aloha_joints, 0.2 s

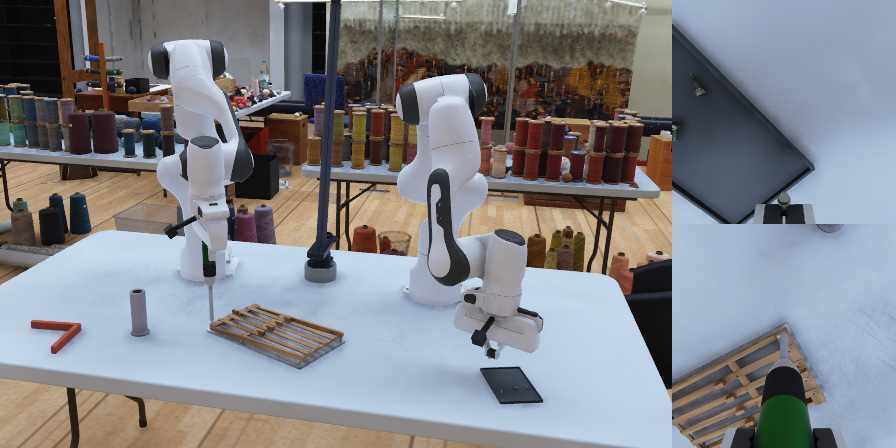R joints 42 -12 -17 150 -5 42 -98, 441 -182 219, 0 0 -100, -80 -60 0, 32. L joints 13 22 -29 143 42 21 102, 485 524 55, 4 -5 -100, -41 -91 3, 2. Camera 1976 464 808, -93 -20 -30, -21 98 2
[0.229, 0.391, -0.502, 2.488, 0.735, 0.371, 1.777, 0.02, 0.735, -0.210, -0.304, 2.623, -0.093, 0.725, -1.708, 0.41]

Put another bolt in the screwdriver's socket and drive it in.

[0.165, 0.298, -0.395, 2.519, 0.869, 0.418, 1.622, 0.00, 0.734, -0.212, -0.304, 2.621, -0.096, 0.726, -1.706, 0.00]
